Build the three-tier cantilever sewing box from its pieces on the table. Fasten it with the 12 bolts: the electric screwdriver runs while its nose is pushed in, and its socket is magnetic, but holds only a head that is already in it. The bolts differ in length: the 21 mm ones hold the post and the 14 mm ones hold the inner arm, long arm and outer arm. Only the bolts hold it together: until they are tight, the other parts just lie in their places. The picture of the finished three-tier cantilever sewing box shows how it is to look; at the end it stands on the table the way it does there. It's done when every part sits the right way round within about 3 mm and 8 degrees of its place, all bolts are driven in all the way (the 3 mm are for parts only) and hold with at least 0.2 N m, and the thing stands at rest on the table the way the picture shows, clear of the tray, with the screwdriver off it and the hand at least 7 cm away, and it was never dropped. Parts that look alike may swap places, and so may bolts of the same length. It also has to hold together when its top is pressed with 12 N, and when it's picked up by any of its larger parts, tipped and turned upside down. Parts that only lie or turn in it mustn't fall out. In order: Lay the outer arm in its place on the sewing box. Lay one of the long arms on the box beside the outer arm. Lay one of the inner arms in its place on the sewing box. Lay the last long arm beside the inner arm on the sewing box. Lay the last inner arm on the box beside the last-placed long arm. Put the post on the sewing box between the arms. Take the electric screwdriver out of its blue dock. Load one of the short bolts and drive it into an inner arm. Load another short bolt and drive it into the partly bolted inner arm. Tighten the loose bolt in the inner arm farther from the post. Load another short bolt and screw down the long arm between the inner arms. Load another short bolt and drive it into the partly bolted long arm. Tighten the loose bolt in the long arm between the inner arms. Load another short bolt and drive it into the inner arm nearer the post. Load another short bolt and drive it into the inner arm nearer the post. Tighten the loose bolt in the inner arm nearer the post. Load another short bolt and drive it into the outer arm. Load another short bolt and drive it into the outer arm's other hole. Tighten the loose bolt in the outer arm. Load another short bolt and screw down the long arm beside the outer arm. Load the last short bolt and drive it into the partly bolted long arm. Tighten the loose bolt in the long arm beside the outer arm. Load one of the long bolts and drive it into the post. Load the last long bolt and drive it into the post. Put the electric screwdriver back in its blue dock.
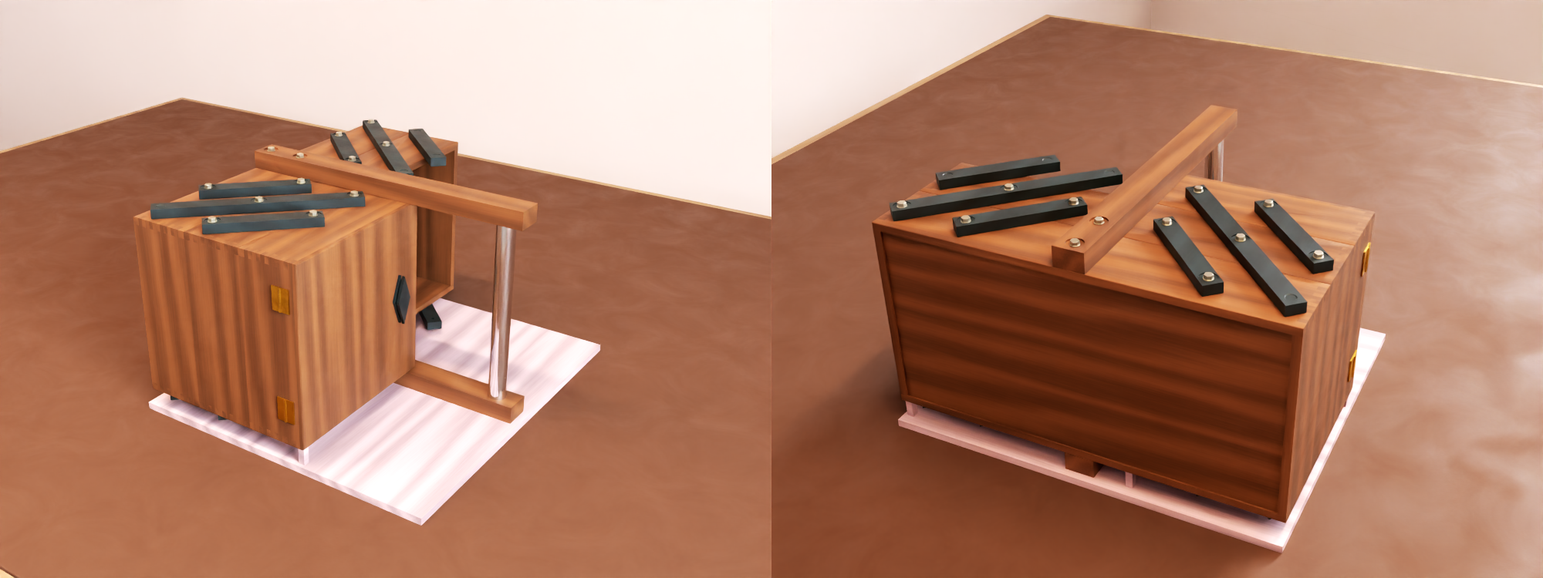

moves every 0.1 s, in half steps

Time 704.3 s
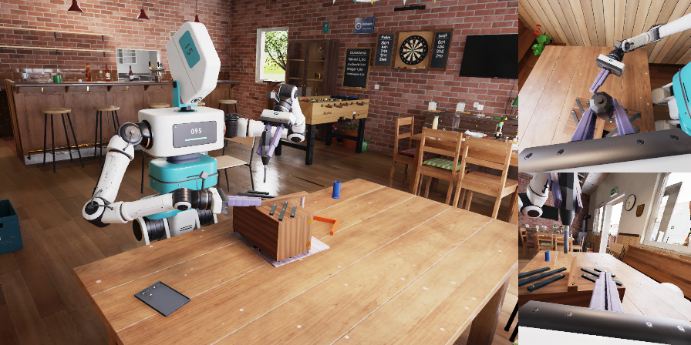C517 R504617538595515526526500404002e365627527 L500581565465582455419497558034e543574653

R506502500 L490486424
L490492418
L490498418
L492500422
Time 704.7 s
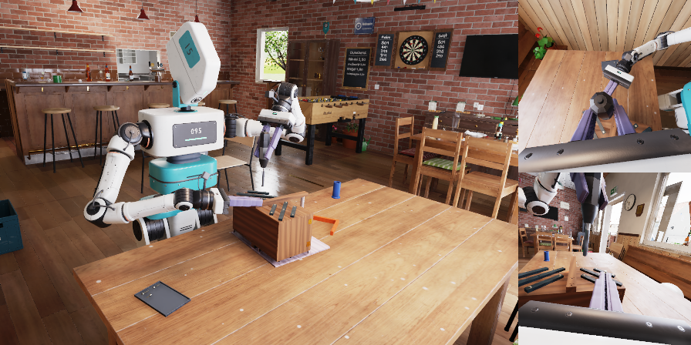C517 R505617538595515526526500403002e366628527 L498579548464582456419496559034e540571637

L494502436
L495506452
L499506472
L500504488
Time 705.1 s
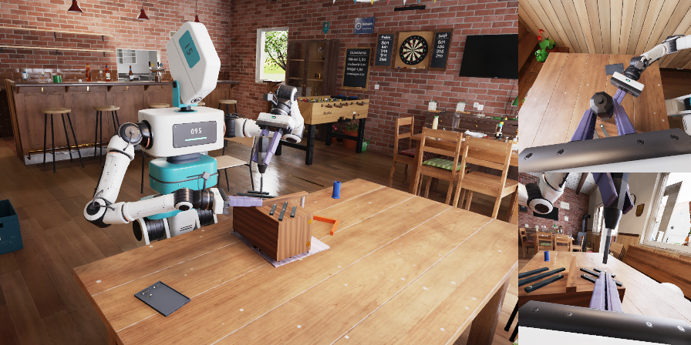C517 R505617538595515526526500404002e366628527 L497580537465582455419497558034e537570628

hold
hold
L500498500
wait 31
L500500500
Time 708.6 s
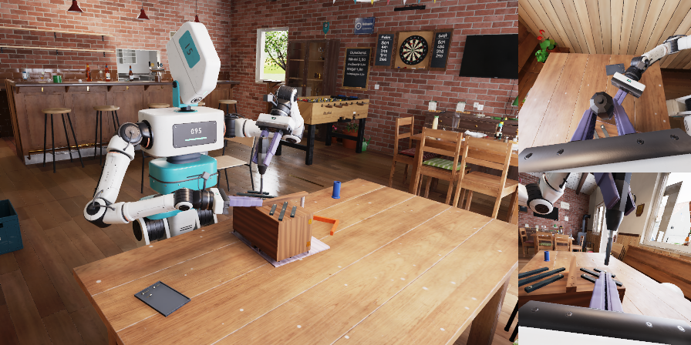C517 R505617538595515526526500404002e366628527 L497581536465582455419497558034e537570628

L500506500
L500512500
L500516500
R500498500 L500514500
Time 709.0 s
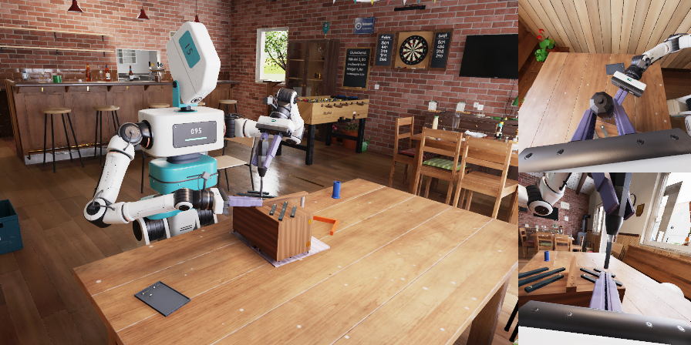C517 R505617538595515526526500404002e366628527 L496584536465582455419497558034e537571629

L502512500
L502510500
L500510502
L500510502502500498500
